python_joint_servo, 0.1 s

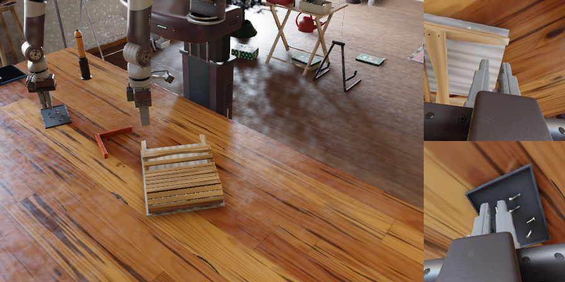R joints 14 65 33 66 0 16 111, 456 -286 33, 0 0 -100, -82 57 0, 10. L joints 4 23 61 85 0 11 -40, 371 211 143, 0 0 -100, -59 -81 0, 17. Torso joints 835. Base. Camera 1026 1089 825, -60 -55 -58, -67 74 0
right.servo_j([0.238, 1.137, 0.574, 1.147, -0.003, 0.286, 1.936])
right.gripper.move(0.010)
left.servo_j([0.072, 0.399, 1.071, 1.476, -0.004, 0.194, -0.704])
left.gripper.move(0.017)
torso.move(0.835)
base.move(0.000, 0.000, 0.000)

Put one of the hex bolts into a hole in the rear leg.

right.servo_j([0.237, 1.152, 0.575, 1.137, -0.020, 0.275, 1.962])
